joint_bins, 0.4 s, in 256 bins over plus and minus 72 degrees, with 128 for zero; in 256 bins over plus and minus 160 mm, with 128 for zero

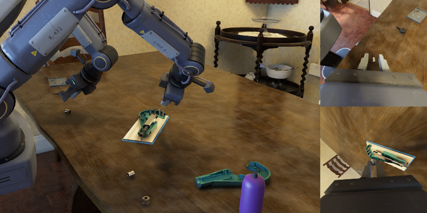R joints -1 46 -15 81 40 60 5, 570 -142 112, 10 68 -73, -58 -56 -59, 14. L joints -34 56 -14 99 -30 79 160, 363 157 67, -37 61 -70, 89 46 -7, 31. Torso joints 455. Base. Camera -16 -1023 511, 50 78 -37, 84 -54 1

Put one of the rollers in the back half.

116 135 120 125 140 121 183 0 123 138 120 126 134 122 131 71 128 128 128 128
